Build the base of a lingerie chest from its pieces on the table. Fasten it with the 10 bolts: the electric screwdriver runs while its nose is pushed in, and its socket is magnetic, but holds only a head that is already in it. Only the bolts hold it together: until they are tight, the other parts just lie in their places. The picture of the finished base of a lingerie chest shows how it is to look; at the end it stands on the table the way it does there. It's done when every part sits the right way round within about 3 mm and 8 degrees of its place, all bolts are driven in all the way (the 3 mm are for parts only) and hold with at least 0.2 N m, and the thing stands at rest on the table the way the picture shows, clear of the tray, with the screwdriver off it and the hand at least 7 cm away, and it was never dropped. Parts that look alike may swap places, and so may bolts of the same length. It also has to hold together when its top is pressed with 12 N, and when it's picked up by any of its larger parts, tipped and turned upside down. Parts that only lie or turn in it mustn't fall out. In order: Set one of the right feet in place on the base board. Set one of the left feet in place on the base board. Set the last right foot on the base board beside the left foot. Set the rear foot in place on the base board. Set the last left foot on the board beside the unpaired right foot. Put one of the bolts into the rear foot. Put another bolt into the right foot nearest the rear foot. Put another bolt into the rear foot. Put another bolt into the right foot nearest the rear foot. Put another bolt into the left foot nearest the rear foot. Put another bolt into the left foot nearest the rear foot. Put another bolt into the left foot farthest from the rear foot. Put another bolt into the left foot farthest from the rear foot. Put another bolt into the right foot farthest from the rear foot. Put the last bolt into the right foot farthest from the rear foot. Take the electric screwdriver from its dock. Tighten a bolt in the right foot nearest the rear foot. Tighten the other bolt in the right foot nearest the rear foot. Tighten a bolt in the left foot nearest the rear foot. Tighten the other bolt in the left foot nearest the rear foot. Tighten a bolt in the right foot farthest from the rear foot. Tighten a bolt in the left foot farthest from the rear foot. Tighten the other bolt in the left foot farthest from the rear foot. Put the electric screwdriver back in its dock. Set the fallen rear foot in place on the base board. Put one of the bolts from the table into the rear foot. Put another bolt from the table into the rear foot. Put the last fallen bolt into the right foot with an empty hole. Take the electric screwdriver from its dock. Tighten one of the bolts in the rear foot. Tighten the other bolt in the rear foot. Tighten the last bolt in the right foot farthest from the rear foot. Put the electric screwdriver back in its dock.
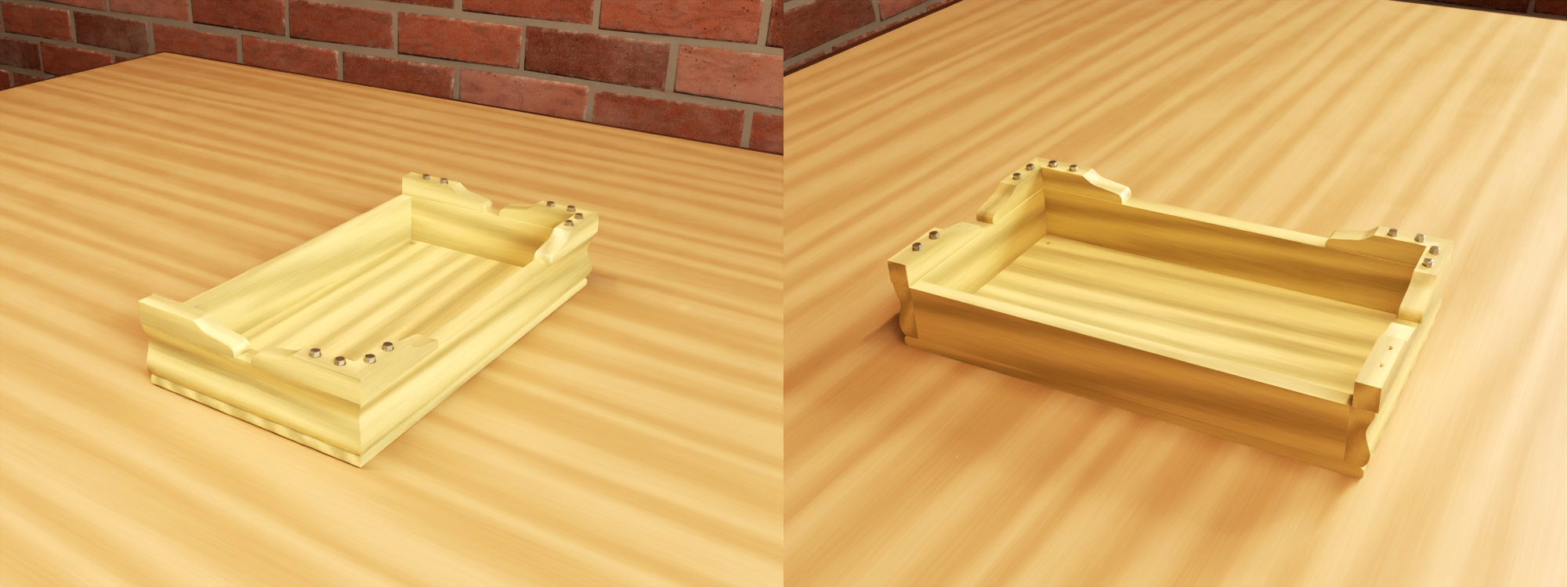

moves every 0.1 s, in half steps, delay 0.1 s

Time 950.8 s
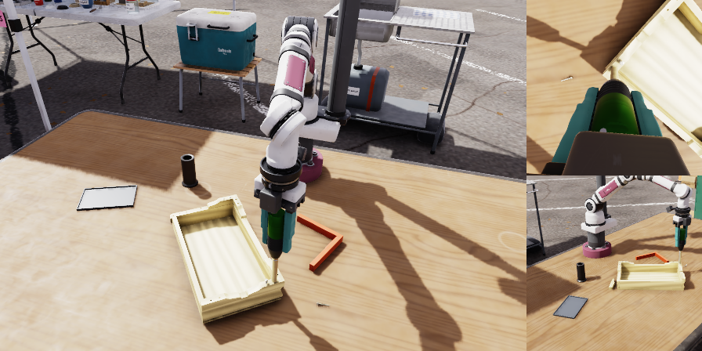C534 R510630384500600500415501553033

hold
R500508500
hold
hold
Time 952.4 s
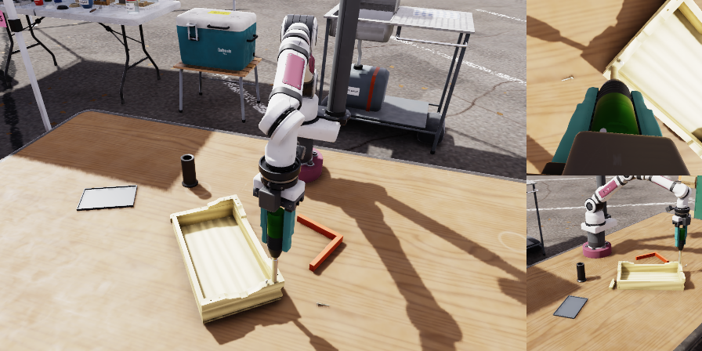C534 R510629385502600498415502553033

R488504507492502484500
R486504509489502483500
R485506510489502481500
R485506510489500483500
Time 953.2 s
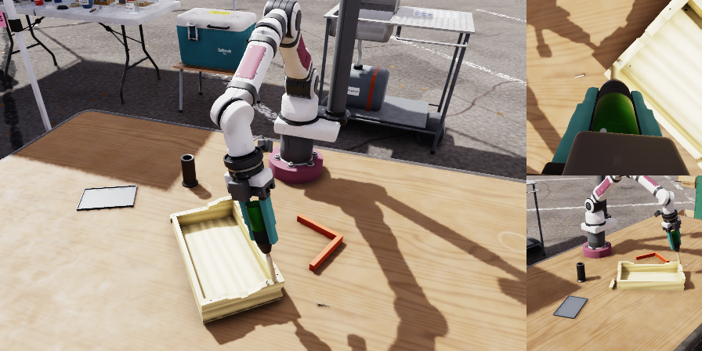C534 R505630388525595484419530550033

R495502504
R499498503499500498500
R502492499501500504500
R504484499505500507500
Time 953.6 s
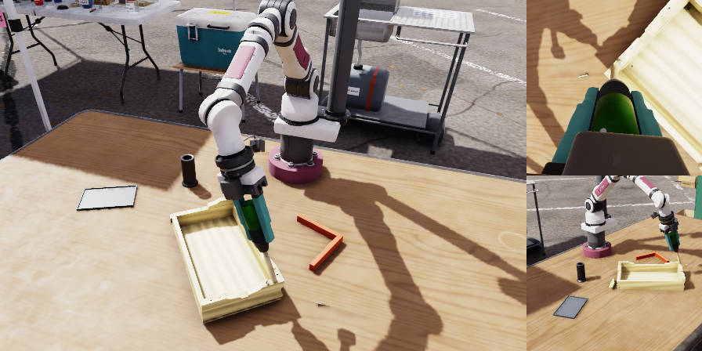C534 R503630389530593481421535549033

R507478495507500508500
R506478493506500511500
R509482490508500516500
R508484486512500521500
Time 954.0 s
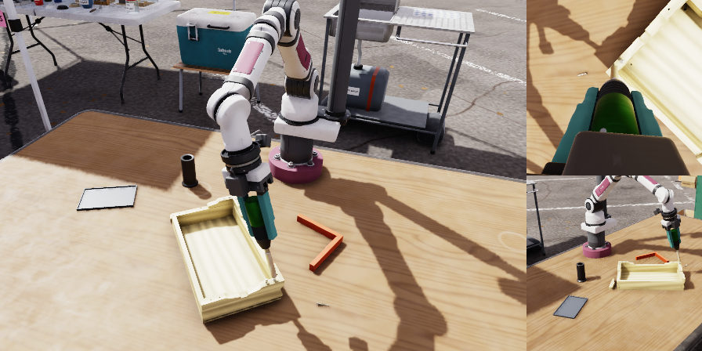C534 R505627388524596485419529551033

R509488484513500523500
R506496483514500525500
R505500485512500521500
R504502488510500515500
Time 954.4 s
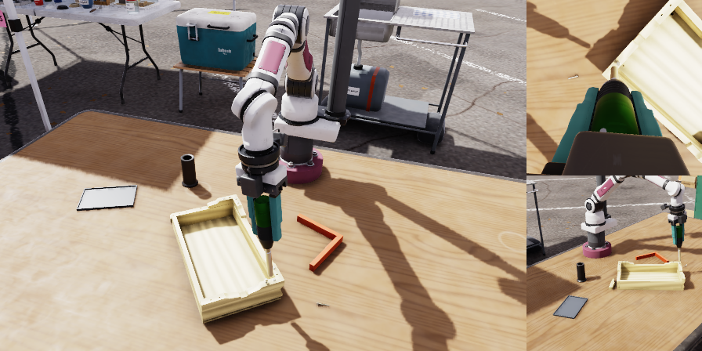C534 R506625385508599494416510553032

R504500492506500511500
hold
hold
hold
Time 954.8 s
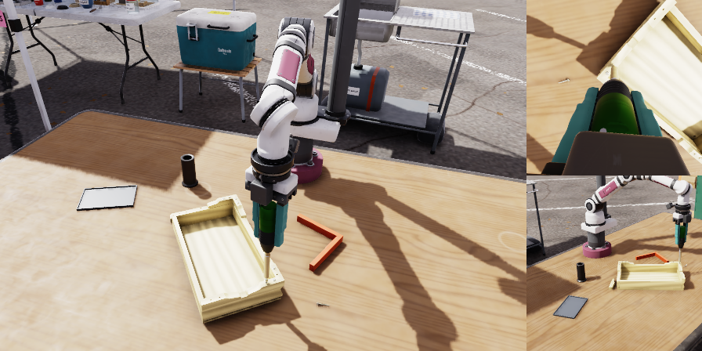C534 R506625384500600499415500553033

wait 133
R499500498
R499502496
hold
hold
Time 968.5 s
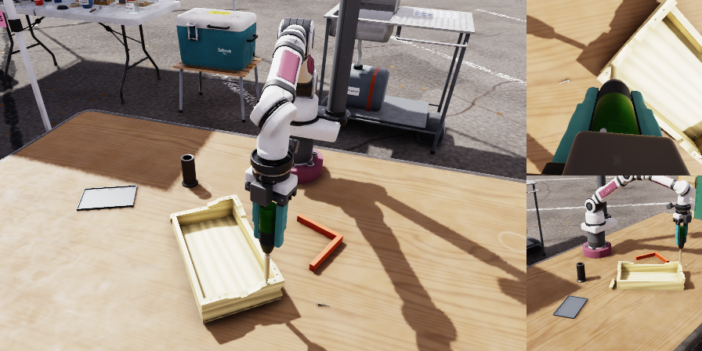C534 R506625383500600499415500553033

hold
hold
R500500500
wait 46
R500500500
R500504500
R500508500
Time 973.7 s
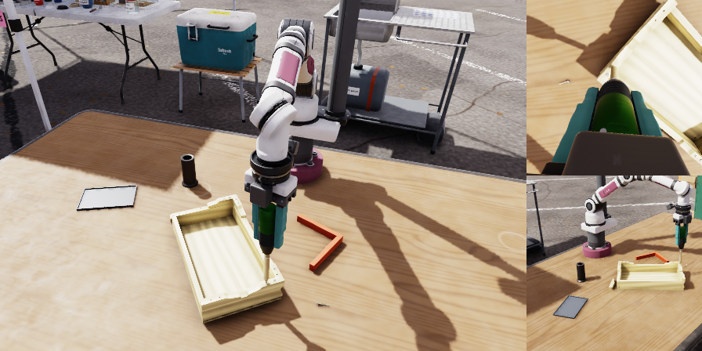C534 R506626383500600499415501553033

R500510500
R500510500
R500510500
R500510500
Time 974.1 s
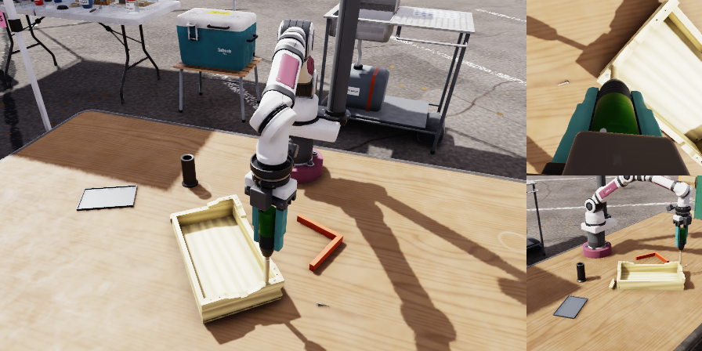C534 R506627383500600499415501553033

hold
hold
R500508500
hold
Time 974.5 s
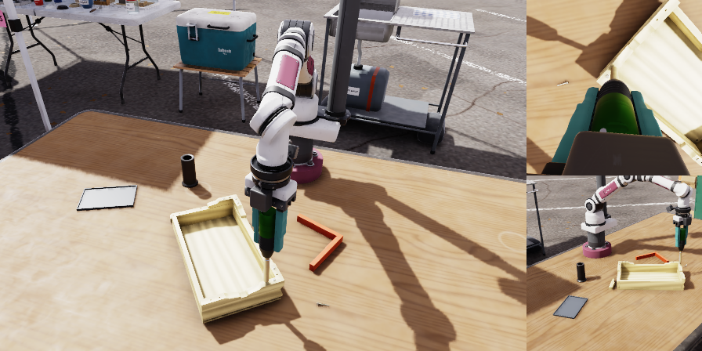C534 R506628383500600499415501553033

hold
R500508500
hold
hold
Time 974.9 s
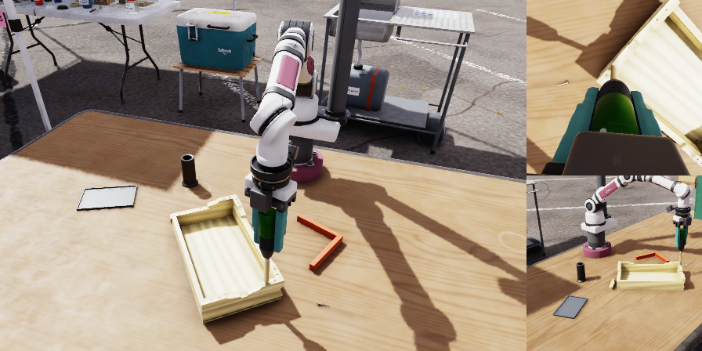C534 R506628383500600499415500553033

hold
R500508500
hold
R500508500
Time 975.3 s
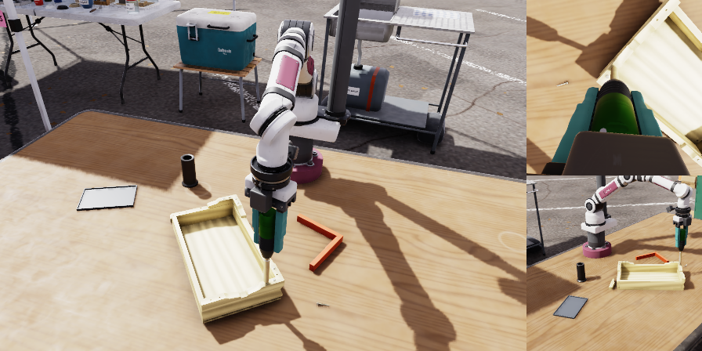C534 R506628383500600499415501553033

R500508500
hold
R500508500
hold
